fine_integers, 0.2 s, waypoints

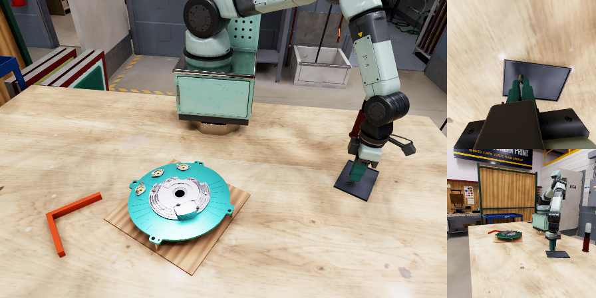R 282 440 41, -1 -1 -100, -98 19 1, 8. Camera 916 107 600, -78 -6 -62, -11 99 3
28220,44022,4120,19922,-24161,25,815

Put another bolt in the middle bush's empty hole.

30611,39748,5019,21378,-22718,63,14
